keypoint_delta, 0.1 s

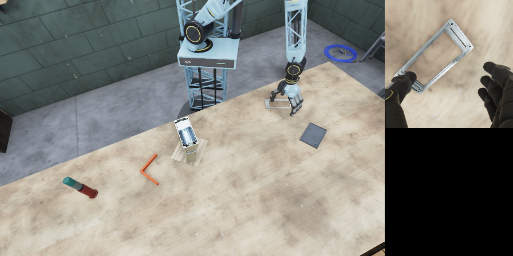R 474 924 773, 6 100 -7, 65 -9 -75, 130, tips 0 -77 176, 30 75 178, 0 76 178, -30 76 178. Base. Camera 970, -8 82 56, 100 10 0

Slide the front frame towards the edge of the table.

R501505501t500501500i500501500m500500500r500500500 B500500500
